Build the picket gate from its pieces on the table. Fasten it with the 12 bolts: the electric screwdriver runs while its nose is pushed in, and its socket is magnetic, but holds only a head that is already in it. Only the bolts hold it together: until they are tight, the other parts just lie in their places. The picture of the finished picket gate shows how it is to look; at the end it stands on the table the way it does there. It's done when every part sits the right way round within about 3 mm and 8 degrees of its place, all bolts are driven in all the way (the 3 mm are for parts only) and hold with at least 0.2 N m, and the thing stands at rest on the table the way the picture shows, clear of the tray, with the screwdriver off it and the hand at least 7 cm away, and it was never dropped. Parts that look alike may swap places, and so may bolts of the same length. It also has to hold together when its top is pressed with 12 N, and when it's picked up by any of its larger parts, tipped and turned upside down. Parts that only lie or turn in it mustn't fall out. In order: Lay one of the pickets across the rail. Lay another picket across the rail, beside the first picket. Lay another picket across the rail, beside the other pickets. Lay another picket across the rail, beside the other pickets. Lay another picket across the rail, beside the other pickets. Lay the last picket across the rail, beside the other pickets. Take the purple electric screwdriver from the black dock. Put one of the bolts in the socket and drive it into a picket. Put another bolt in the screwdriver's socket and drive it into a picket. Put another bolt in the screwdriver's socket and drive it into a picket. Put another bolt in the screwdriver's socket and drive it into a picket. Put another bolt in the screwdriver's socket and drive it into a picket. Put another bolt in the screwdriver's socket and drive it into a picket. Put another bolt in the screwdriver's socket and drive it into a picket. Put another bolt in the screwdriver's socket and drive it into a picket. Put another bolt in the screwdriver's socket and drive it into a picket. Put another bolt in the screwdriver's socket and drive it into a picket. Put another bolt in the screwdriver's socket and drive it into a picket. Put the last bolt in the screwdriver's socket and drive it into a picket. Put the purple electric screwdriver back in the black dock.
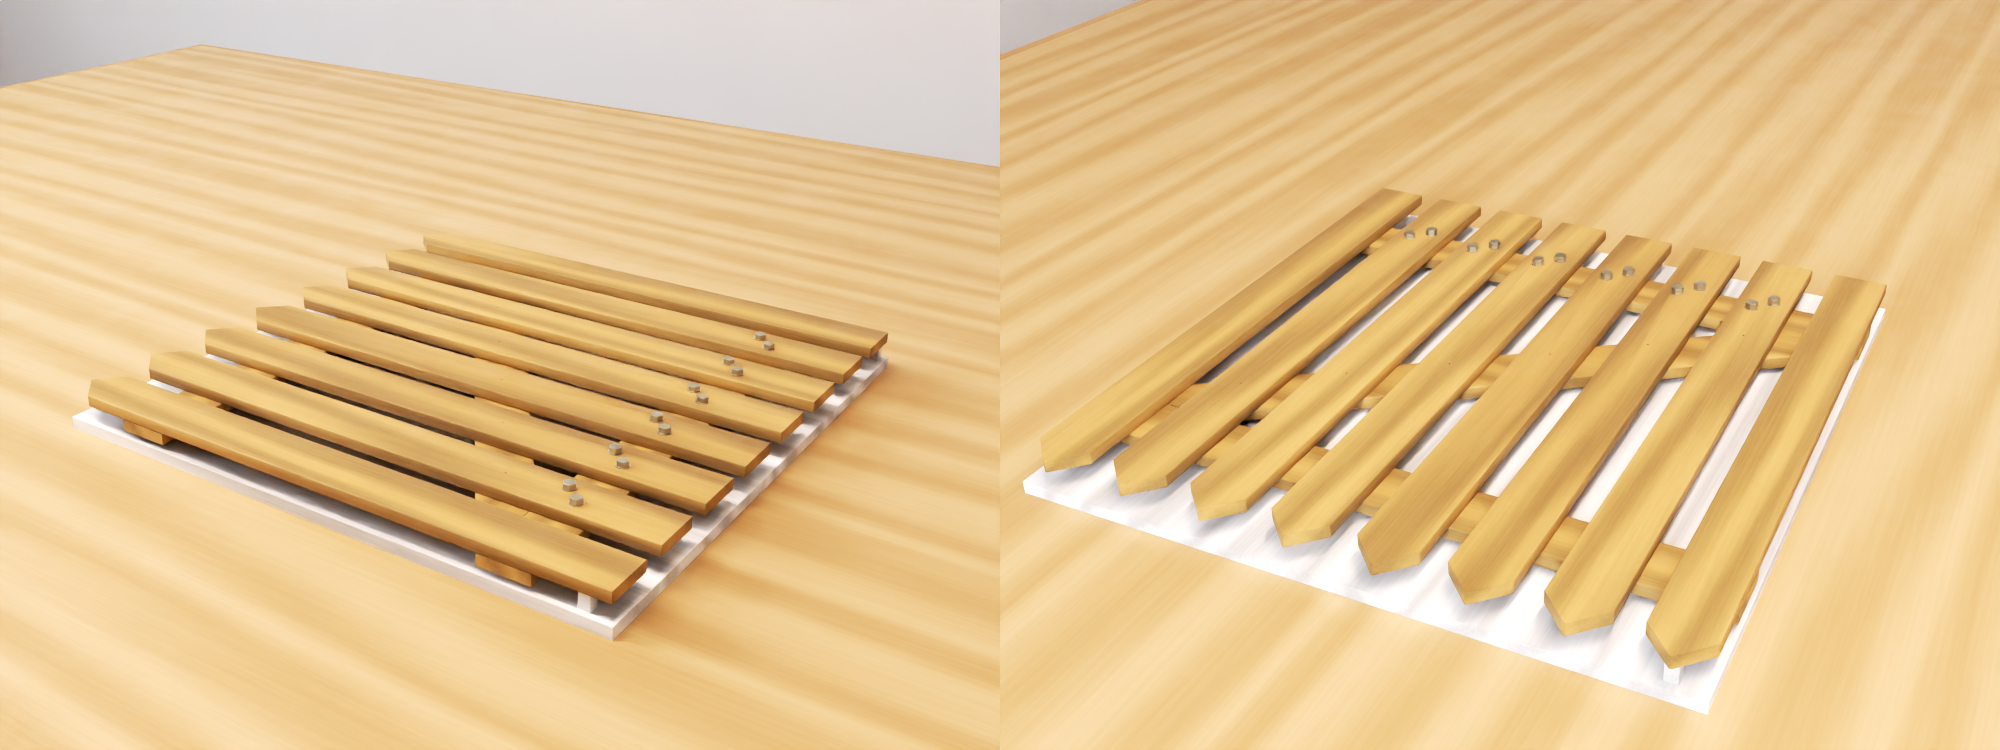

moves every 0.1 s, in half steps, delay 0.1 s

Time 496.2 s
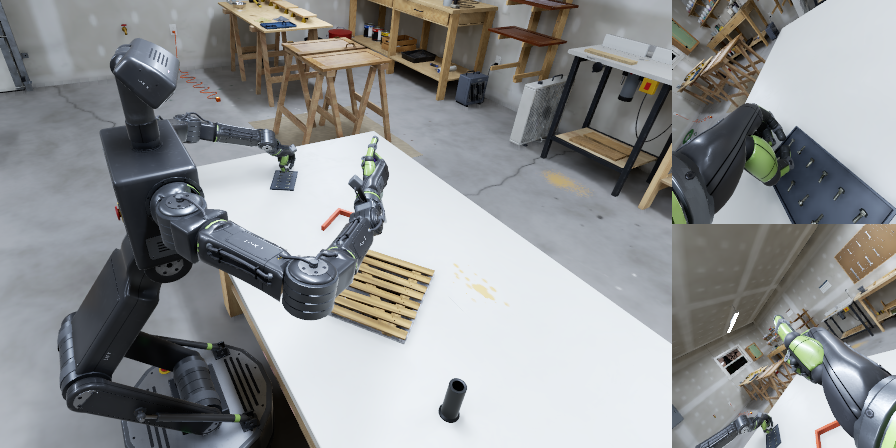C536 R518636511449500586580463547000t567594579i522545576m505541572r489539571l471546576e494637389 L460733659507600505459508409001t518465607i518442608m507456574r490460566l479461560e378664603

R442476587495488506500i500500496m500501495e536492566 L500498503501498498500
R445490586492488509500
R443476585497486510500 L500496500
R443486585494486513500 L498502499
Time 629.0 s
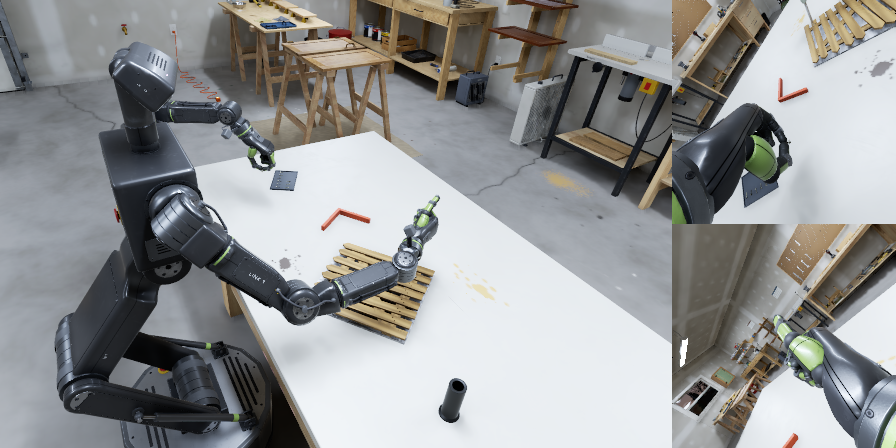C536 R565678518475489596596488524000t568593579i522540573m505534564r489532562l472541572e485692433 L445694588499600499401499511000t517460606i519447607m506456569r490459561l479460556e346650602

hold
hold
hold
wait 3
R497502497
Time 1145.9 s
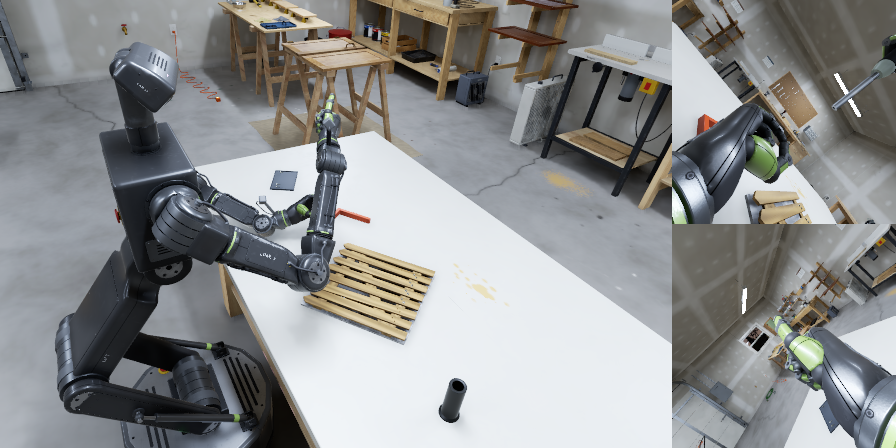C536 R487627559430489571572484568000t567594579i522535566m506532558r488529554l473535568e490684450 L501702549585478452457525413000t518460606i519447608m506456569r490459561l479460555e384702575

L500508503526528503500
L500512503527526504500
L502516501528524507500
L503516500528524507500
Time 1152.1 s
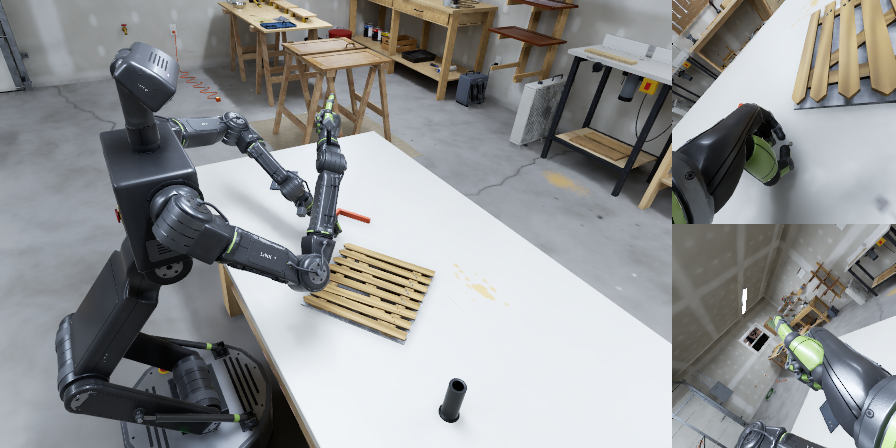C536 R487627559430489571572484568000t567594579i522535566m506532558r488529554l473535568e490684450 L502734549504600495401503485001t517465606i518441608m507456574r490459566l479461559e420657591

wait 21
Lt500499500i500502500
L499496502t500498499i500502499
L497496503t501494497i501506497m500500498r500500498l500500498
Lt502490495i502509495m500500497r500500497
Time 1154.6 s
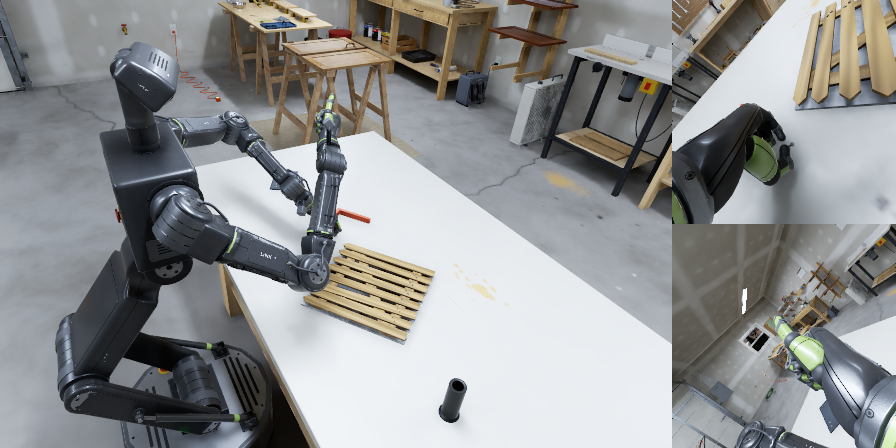C536 R488627559430489571572484568000t567594579i522535566m506532558r488529554l473535568e490684450 L502734549504600495401503485000t517464606i518442607m507456574r490459566l479461559e420656591

L497498500t501492496m500500497r500500497l501500497
L497500500t499504503i499496503m500500502r500500502l500500502
L498502499t499505503m500500502r500500502l500500502
Lm500500502r500500502
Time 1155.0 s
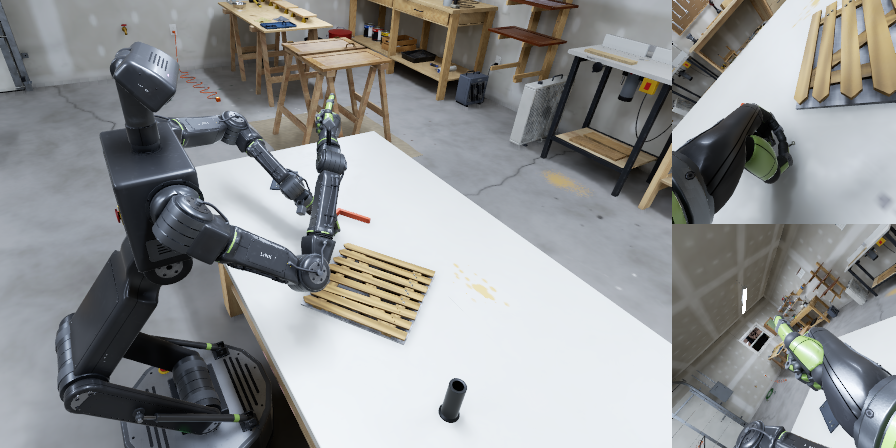C536 R487627559430489571572484568000t567594579i522535566m506532558r488529554l473535568e490684450 L501734550504600495401503485000t518461606i519444607m507456573r490460565l479461559e420656592

L498500499m500500501r500500501l500500501
L498500499
hold
hold
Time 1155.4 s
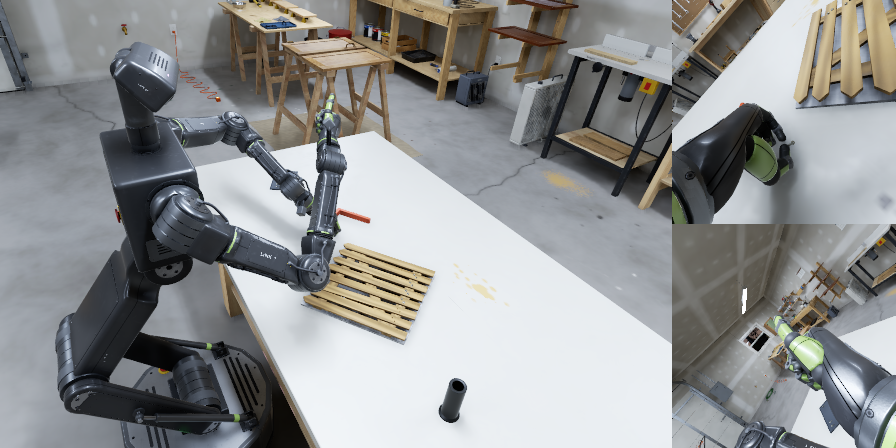C536 R488627559430489571572484568000t567594579i522535566m506532558r488529554l473535568e490684450 L502735549504600495401503485000t517463607i519443608m507456574r490460566l479461560e420656592

L498498499
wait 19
L500500497
L501502496
L499504494
L498506496
L498510499
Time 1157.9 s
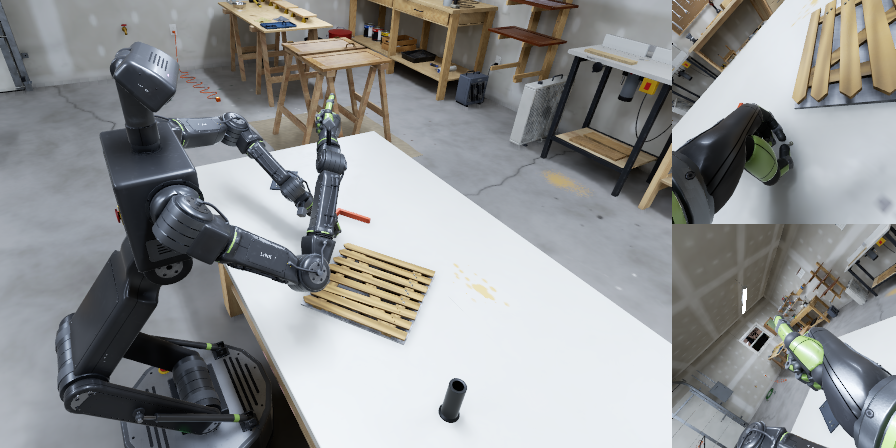C536 R488627559430489571572484568000t567594579i522535566m506532558r488529554l473535568e490684450 L502736549504600495401503485000t517463607i519443608m507456574r490460566l479461560e420657591

L498510499
L498508499
L500506497
L498498499
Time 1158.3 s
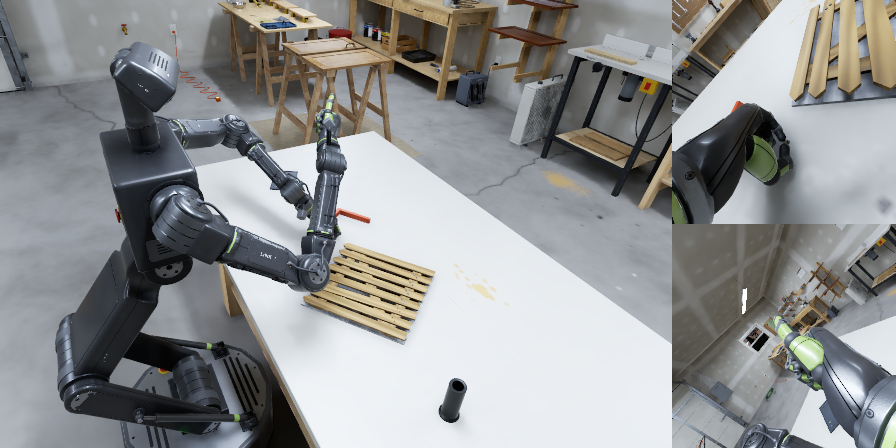C536 R487627559430489571572484568000t567594579i522535566m506532558r488529554l473535568e490684450 L502738549504600495401503485000t517463606i519443608m507456574r490460566l479461560e420659590

hold
hold
hold
hold
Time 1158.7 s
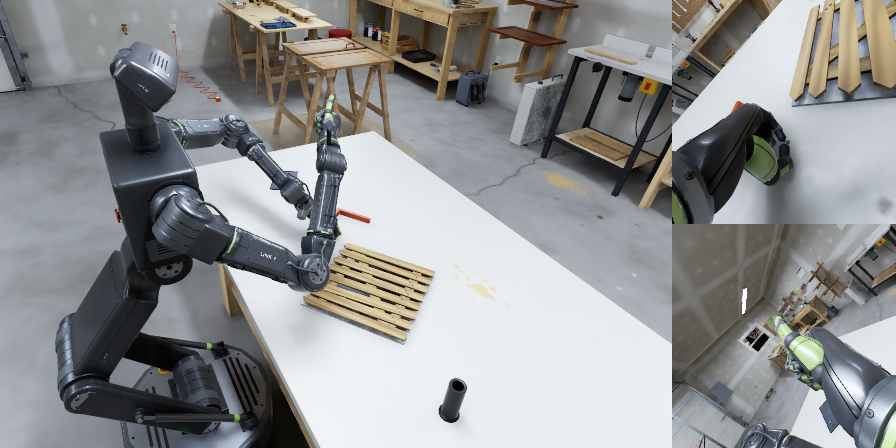C536 R487627559430489571572484568000t567594579i522535566m506532558r488529554l473535568e490684450 L502738549504600495401503485000t517463606i518443608m507456574r490460566l479461560e420659591

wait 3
L500502497
L500504497
hold
L498504499t500496501i500505501
hold
L498506499t500496500
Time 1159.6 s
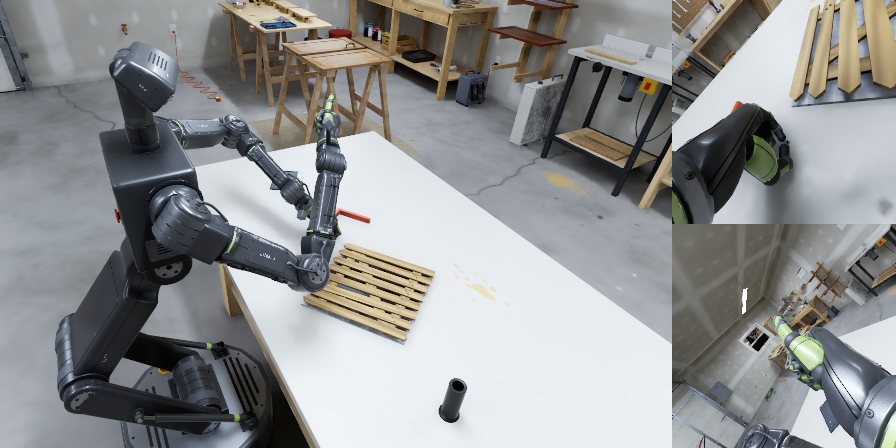C536 R487627559430489571572484568000t567594579i522535566m506532558r488529554l473535568e490684450 L502738549504600495401503485000t517463606i519444608m507456574r490460566l479461560e420659590

Lt500496500i500503500
Lt500499499i500502499
Lt501497497i501504497m500500498r500500498l500500498
Lt501496497i501505497m500500497r500500497
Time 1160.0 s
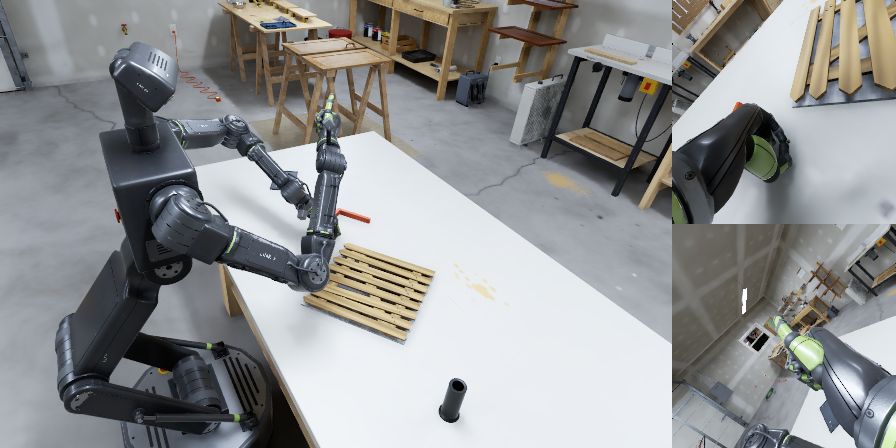C536 R487627559430489571572484568000t567594579i522535566m506532558r488529554l473535568e490684450 L502738549504600495401503485000t517460607i519446608m507457574r490460566l479461560e420659590

Lm500500497l501500497
Lt501495498i501506498m500500497r500500497
Lm500500497r500500497l501499498
Lm500500497r500500497l500500498
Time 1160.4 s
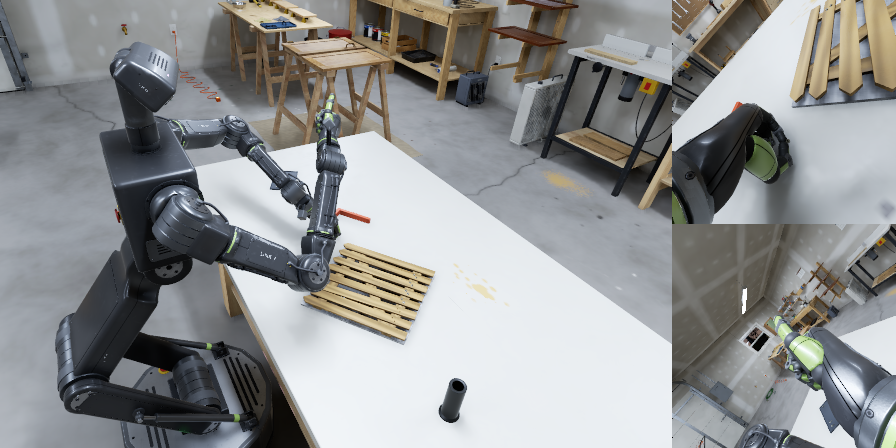C536 R487627559430489571572484568000t567594579i522535566m506532558r488529554l473535568e490684450 L502738549504600495401503485000t518460605i519447607m507456570r490460562l479461556e420659590

L494506498m500500497r500500497l500500498
Lm500500497l500500498
Li501505497m500500497r500499497l500499498
L494500498t500497499i501504498m500500497l500499498
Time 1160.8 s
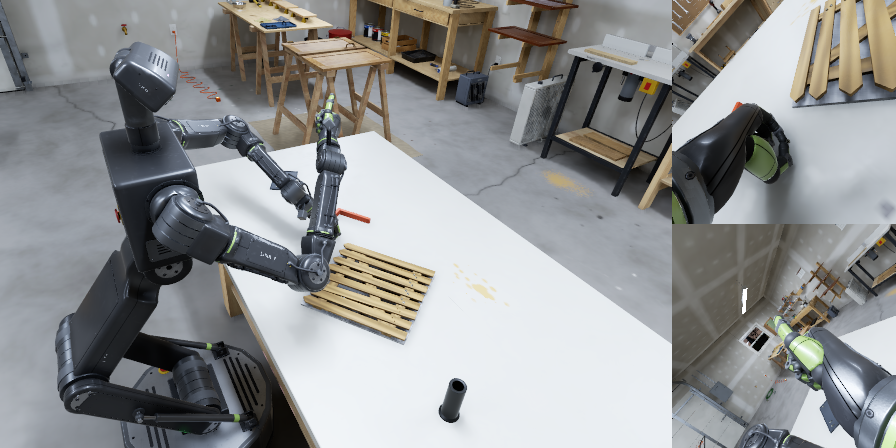C536 R487627559430489571572484568000t567594579i522535566m506532558r488529554l473535568e490684450 L502738549504600495401503485000t518460606i519447608m507456566r490460559l479460554e420659590

L494494498m500499498l500499498
L497486497t500498500i500503499r499498499
L498482499i500502499m500500501r499499500l500500501
L498484499t500499499m500500502r500500501
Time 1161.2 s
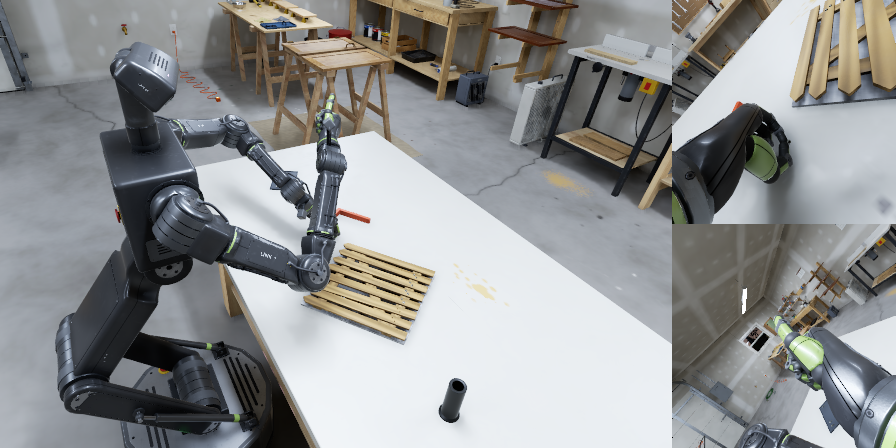C536 R488627559430489571572484568000t567594579i522535566m506532558r488529554l473535568e490684450 L502737549503600495401503485000t518460606i519447608m507455563r490458557l479459552e420658591

Lm499500503r500501502
Lr500500502l501501502
Lm500500502r500500502
Lt500499500i500501499m500500502
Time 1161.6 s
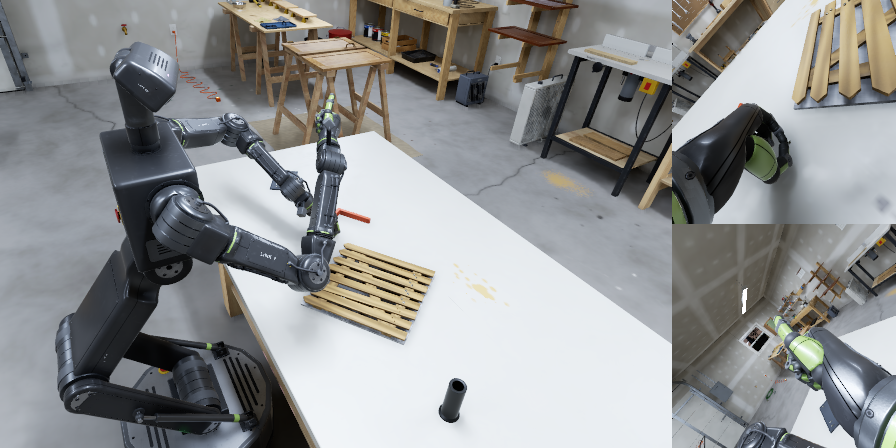C536 R487627559430489571572484568000t567594579i522535566m506532558r488529554l473535568e490684450 L502735549504600495401503485000t517460606i519447608m506456566r490459559l479459553e420657591

Lr500500501l500500501
hold
Lm500500501r500500501
hold
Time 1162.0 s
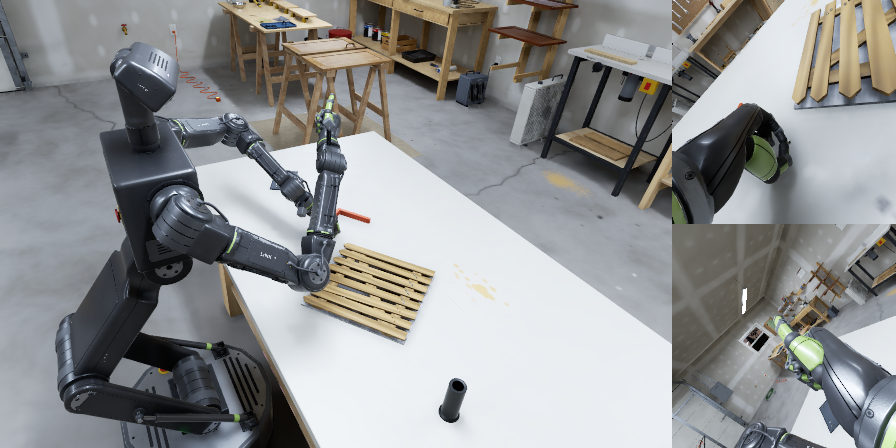C536 R487627559430489571572484568000t567594579i522535566m506532558r488529554l473535568e490684450 L502735549504600495401503485000t517460606i519447608m506456568r490459561l479460555e420657591

L498498499498500499500
L497494500494502498500m500500501
L495490503488504495500
L492484506479506491500
L488482508472508487500
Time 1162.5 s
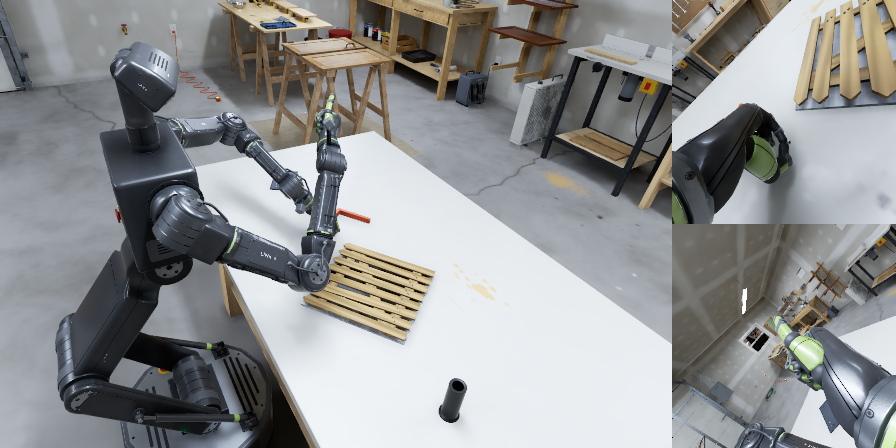C536 R488627559430489571572484568000t567594579i522535566m506532558r488529554l473535568e490684450 L501734549506599489401504487000t517460606i519447608m506456569r490459561l479460555e418657593

L487478510469510485500
L487478510468510482500
L488478508467508481500
L488480508467506481500
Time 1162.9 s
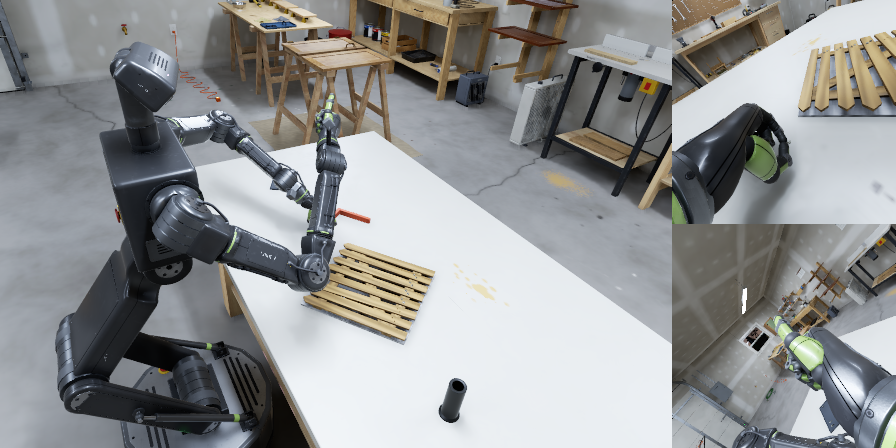C536 R487627559430489571572484568000t567594579i522535566m506532558r488529554l473535568e490684450 L499730550516593466401514492000t517460606i519447608m506456569r490459561l479460555e407658598

L487480510467506481500
L488482508467506481500
L489480507467502481500
L488480505467500481500
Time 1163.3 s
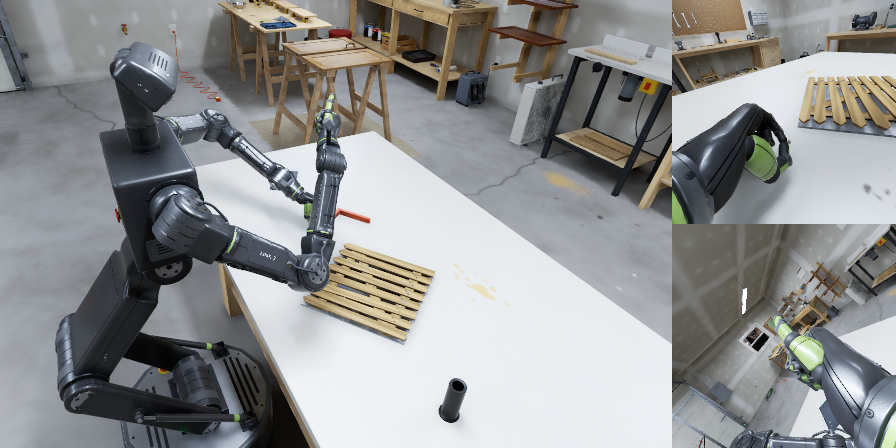C536 R487627559430489571572484568000t567594579i522535566m506532558r488529554l473535568e490684450 L498725552527578444404526491000t517460606i519447608m506456569r490459561l479460555e400659601

L488480505467498481500
L489480504467496481500
L490480502468492482500
L490480502468488482500
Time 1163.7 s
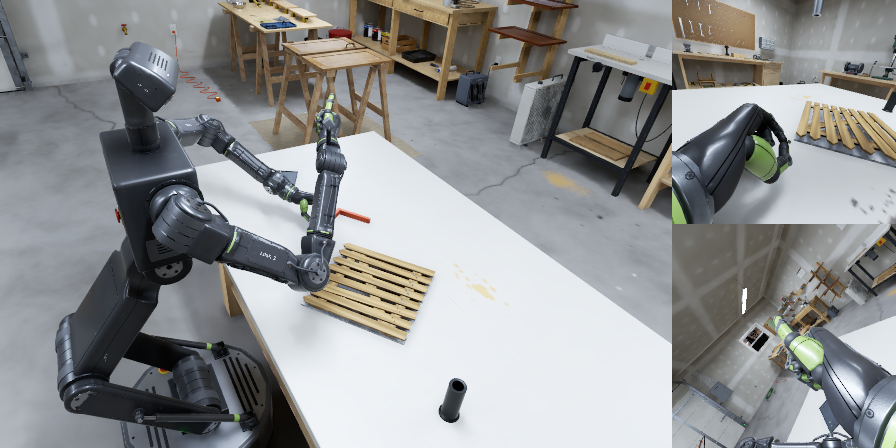C536 R487627559430489571572484568000t567594579i522535566m506532558r488529554l473535568e490684450 L496720553539558428409536480000t517460606i519447608m506456569r490459561l479460555e394664601

L492480501470484483500
L492480501470482486500
L493480499472478487500
L494480495475476487500
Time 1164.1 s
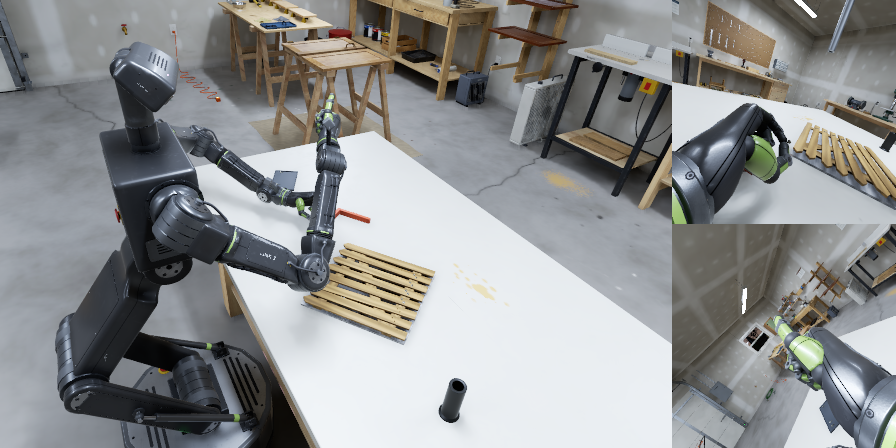C536 R487627559430489571572484568000t567594579i522535566m506532558r488529554l473535568e490684450 L495715554555533424418540458000t517460606i519447608m506456569r490459561l479460555e385675598

L495482493475474487500
L495482493476472488500
L498484493478470489500
L499484492479468488500
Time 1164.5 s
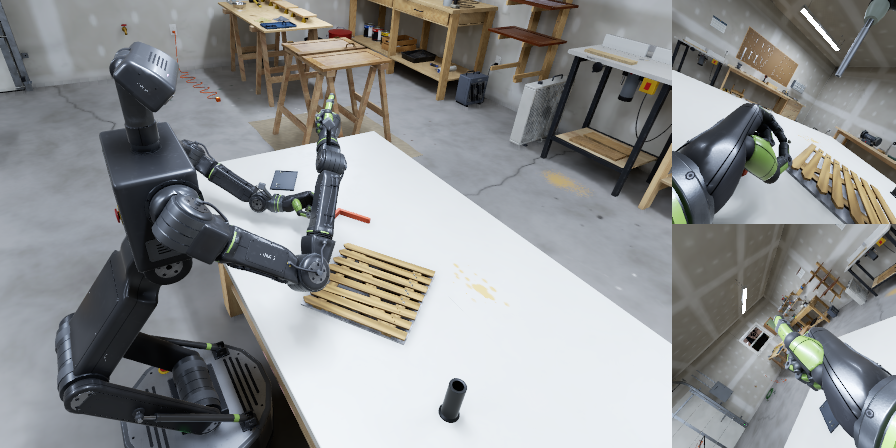C536 R487627559430489571572484568000t567594579i522535566m506532558r488529554l473535568e490684450 L494711553570517431431538439000t517460606i519447608m506456569r490459561l479460555e380684593

L500484490480468486500
L502484488482470488500
L503484487479470488500
L504486485479470488500
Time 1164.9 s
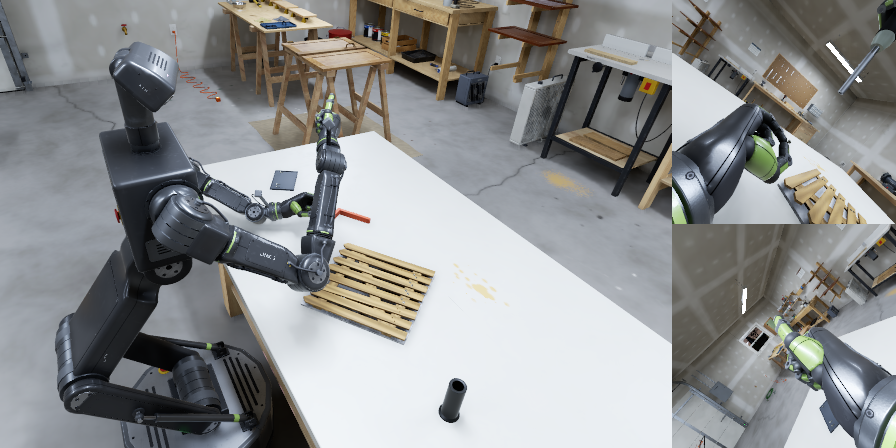C536 R487627559430489571572484568000t567594579i522535566m506532558r488529554l473535568e490684450 L495708553585501447450533420000t517460606i519447608m506456569r490459561l479460555e376695584

L507486485479472488500
L509484486477472487500
L510484485475474487500
L511484483473476488500
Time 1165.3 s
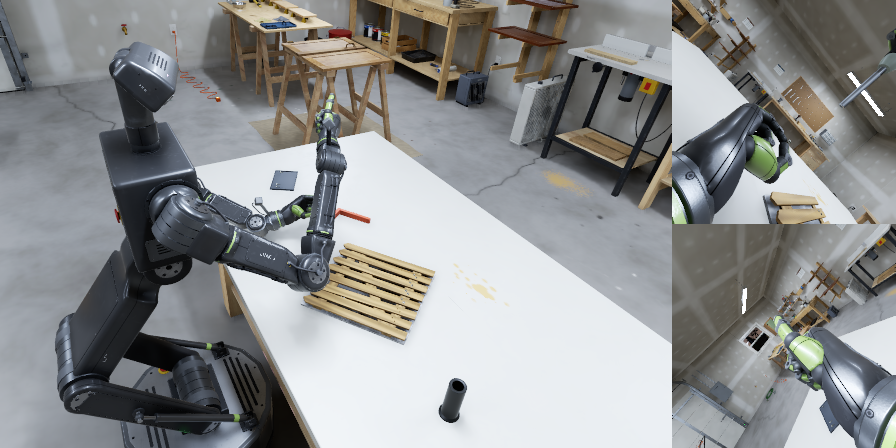C536 R487627559430489571572484568000t567594579i522535566m506532558r488529554l473535568e490684450 L498704551594483470473520406000t517460606i519447608m506456569r490459561l479460555e379706569

L511484483472478493500
L511486486474482497500
L509488489481488498500
L505492494488492498500
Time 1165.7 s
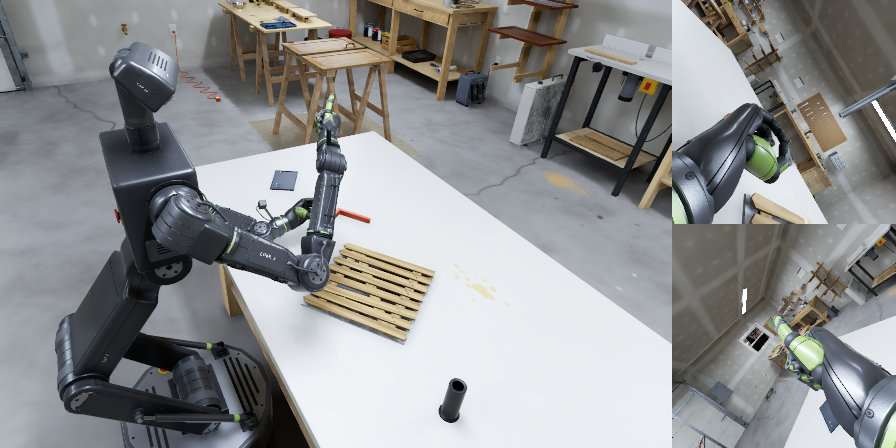C536 R488627559430489571572484568000t567594579i522535566m506532558r488529554l473535568e490684450 L500701549596476485486504401000t517460606i519447608m506456569r490459561l479460555e383711560

L501496496493496499500
hold
hold
hold
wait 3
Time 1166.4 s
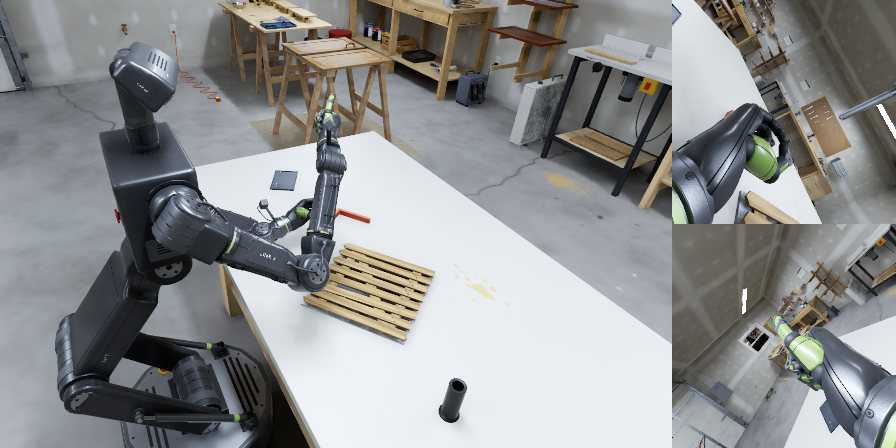C536 R488627559430489571572484568000t567594579i522535566m506532558r488529554l473535568e490684450 L501701548596475489489500401000t517460606i519447608m506456569r490459561l479460555e385712557

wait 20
R497506497498498499500
R497518497498494499500
R495536496500490500500
R495550493500484500500
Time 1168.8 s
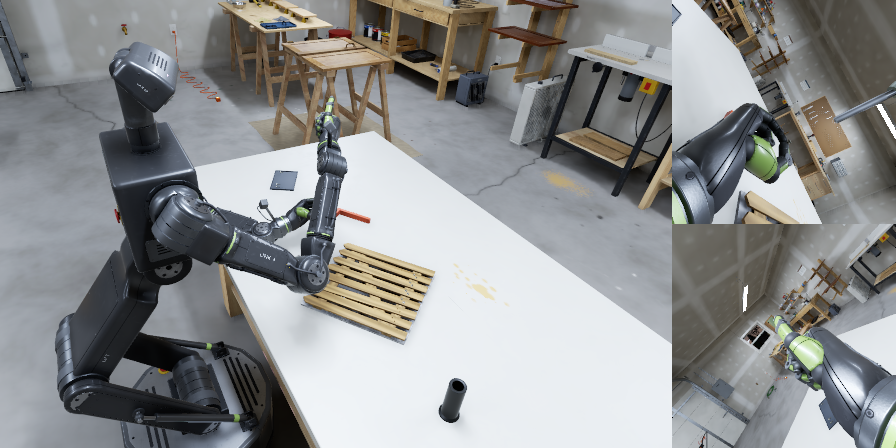C536 R487630558428489569570484570000t567594579i522535566m506532558r488529554l473535568e490685449 L501701548596475489489500401000t517460606i519447608m506456569r490459561l479460555e385712557

R494558492498482499500
R494556492500482497500
R494540495501488498500
R495522496500492500500
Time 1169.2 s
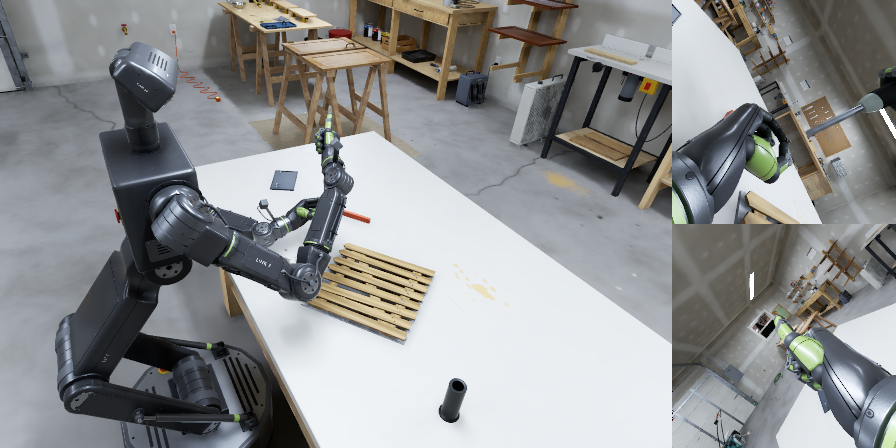C536 R486642557420489560561484578000t567594579i522535566m506532558r488529554l473535568e485691448 L501701548596475489489500401000t517460606i519447608m506456569r490459561l479460555e385712557

R497510497
R498506499e504496495
R497502500e510492490
R498500499
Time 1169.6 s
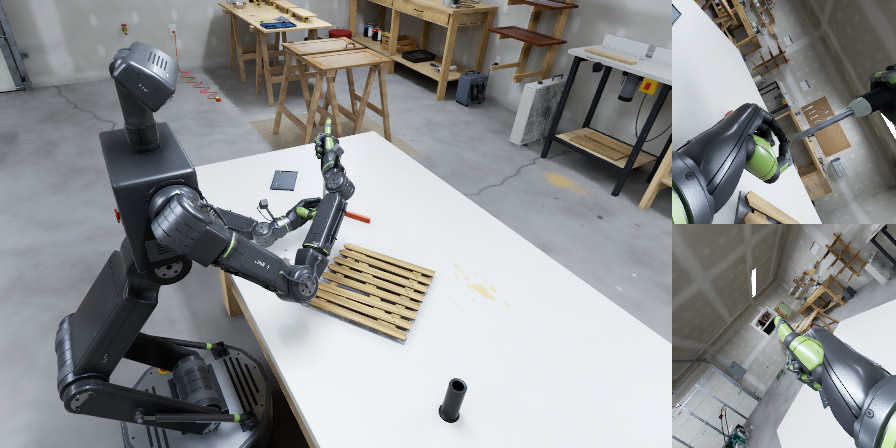C536 R486645556419489558559484579000t567594579i522535566m506532558r488529554l473535568e483692448 L501701548596475489489500401000t517460606i519447608m506456569r490459561l479460555e385712557

R498500499e508494494
R498500499
hold
hold
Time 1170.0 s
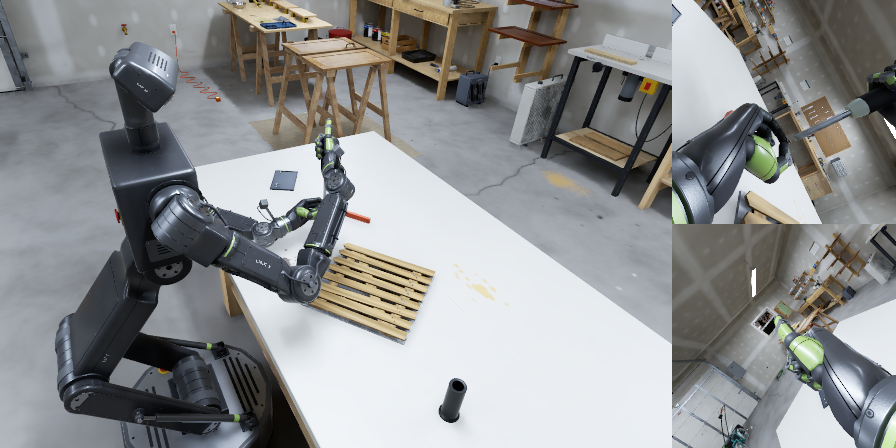C536 R486646557419489558559485579000t567594579i522535566m506532558r488529554l473535568e485691447 L501701548596475489489500401000t517460606i519447608m506456569r490459561l479460555e385712557

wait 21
Li500502499
hold
R497500497
R497504497
R497506497
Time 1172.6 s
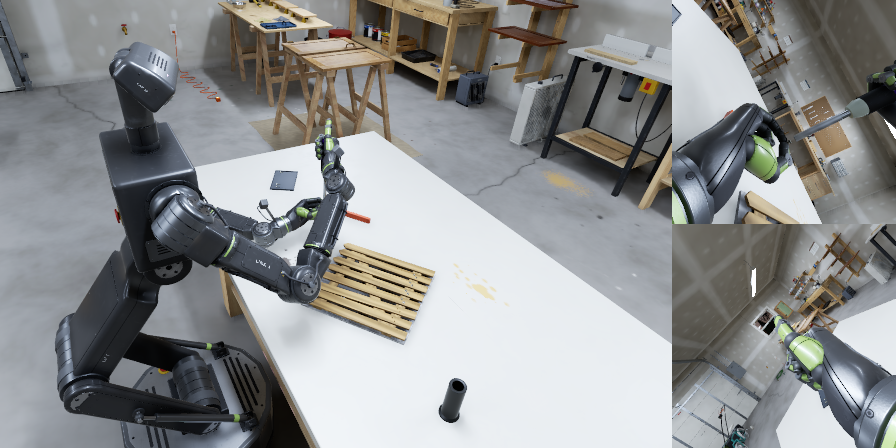C536 R486646556419489558559485579000t567594579i522535566m506532558r488529554l473535568e485692447 L501701548596475489489500401000t517460606i519447608m506456569r490459561l479460555e385712557

hold
R498498499
hold
hold
hold
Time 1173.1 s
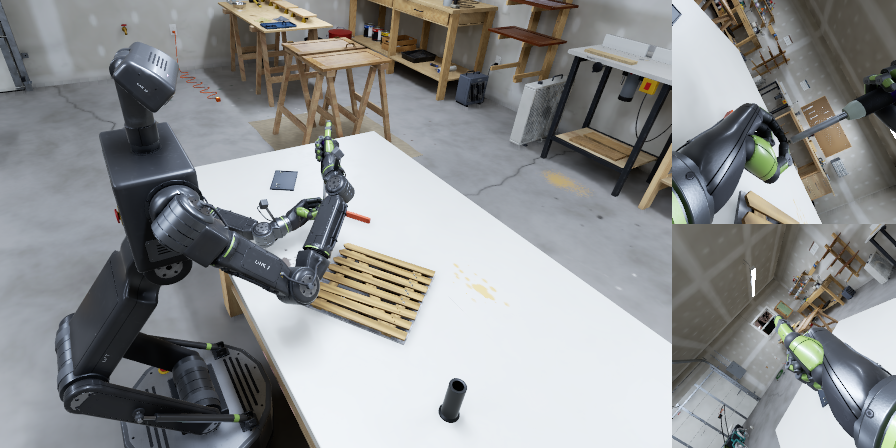C536 R486647556419489558559485579000t567594579i522535566m506532558r488529554l473535568e484692447 L501701548596475489489500401000t517460606i519447608m506456569r490459561l479460555e385712557

L498496499
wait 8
R498500499
R497506500
R497506500
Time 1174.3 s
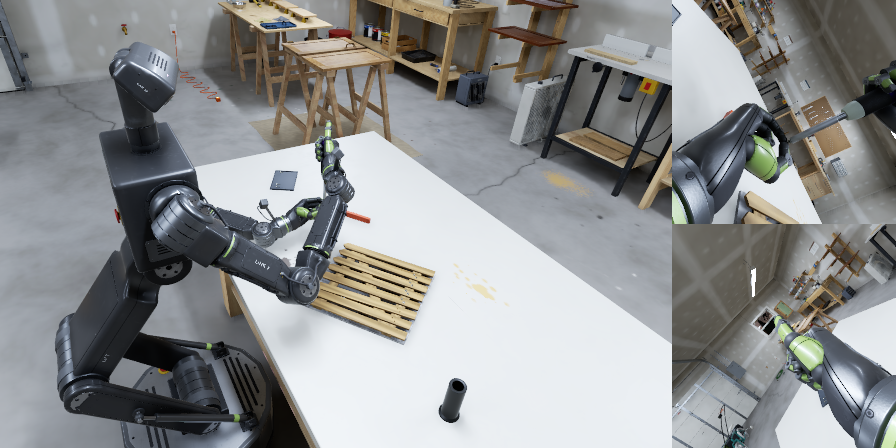C536 R486648556419489558559485579000t567594579i522535566m506532558r488529554l473535568e484692447 L501701548596475489489500401000t517460606i519447608m506456569r490459561l479460555e385712557

R498504499
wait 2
R497496497
R497494497
R497492497
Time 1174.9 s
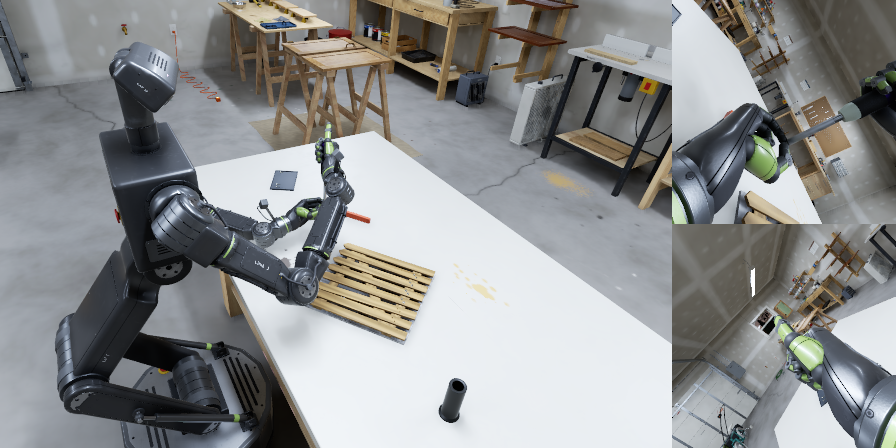C536 R486649556419489558559485579000t567594579i522535566m506532558r488529554l473535568e483693447 L501701548596475489489500401000t517460606i519447608m506456569r490459561l479460555e385712557

R498488499
R498484499i500502495
R497482497
R496486499
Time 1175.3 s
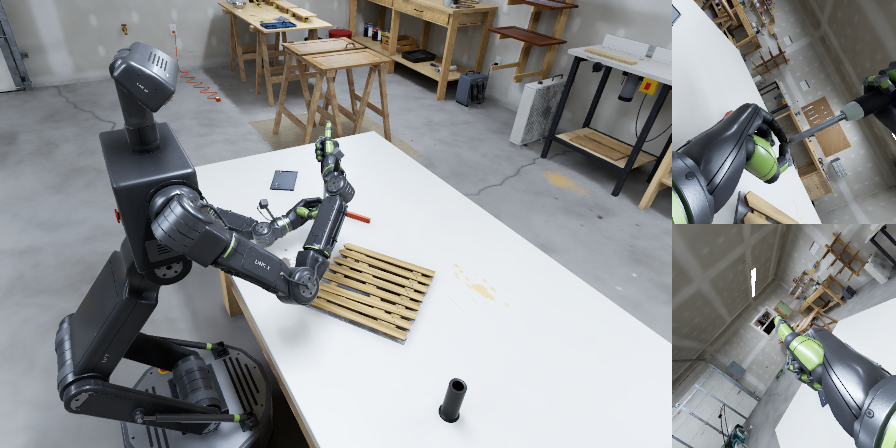C536 R486647556419489558559484579000t567594579i522535565m506532558r488529554l473535568e484692447 L501701548596475489489500401000t517460606i519447608m506456569r490459561l479460555e385712557

hold
Lt500499499i500501500l500500501
hold
hold
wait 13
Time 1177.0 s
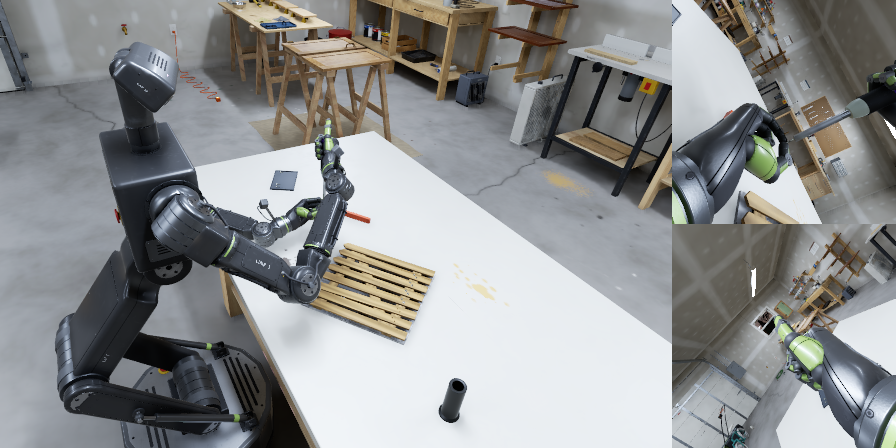C536 R486646556419489558559485579000t567594579i522535565m506531558r488529554l473535568e485692447 L501701548596475489489500401000t517460606i519448608m506456569r490458561l478460556e385712557

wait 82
R498496499
R500492497 Lt501500500i500500499m500500501r500501501
R498486496 Lt500503500i499496500m500500502r500501503l500500501
R499484489498504496500 L494498501502502501500t500506501i499493501m500501504r500502503l501501503
R501486480498508493500 L489498504503504503500t500503501i500496501r500501503
R504494467498512493500 L476496514505510507500t500504500i499495500m500500502r500500502l500501502
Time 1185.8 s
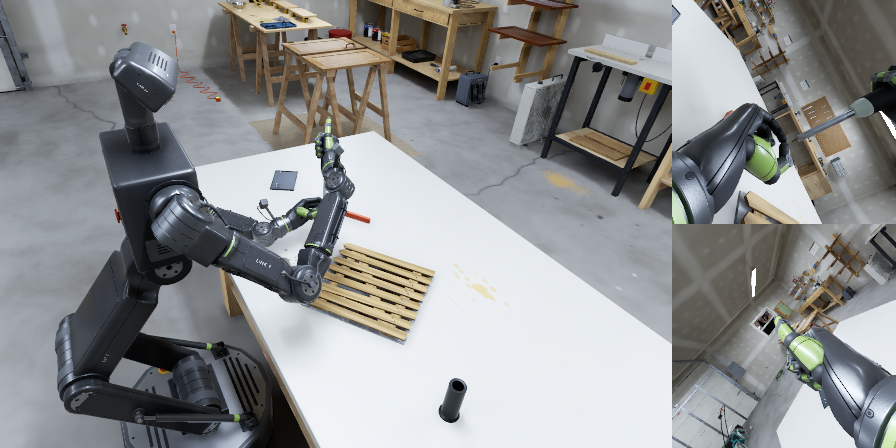C536 R486644555420490559560484578000t567594579i522535565m505531558r488529554l473535568e486690444 L500701549596476488488501401000t518463606i518443608m506457572r490460564l479461558e383711558

R503508456498516490500 L461492522508518509500t500503500m500499502l500500501
R502516450498516490500 L450490529511524512500
R502520447498512490500e495506434 L448488532513528516500i500499500
R506520445499510492500 L449488531514528517500
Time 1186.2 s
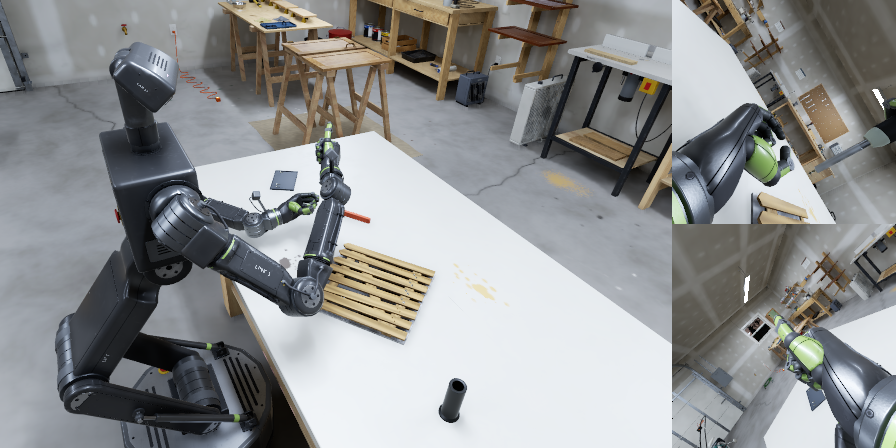C536 R487646547426495567567482572000t567594579i522535565m505531558r488529554l473535568e487691435 L493700552596483476476505403003t517466606i518440608m507456574r490460566l479461559e374707568

R505522447501508493500 L453488529517528517500
R503524446502506494500 L459490528517528517500
R502526447504504495500 L462488528519526518500
R502526447505506497500 L464488525519526518500
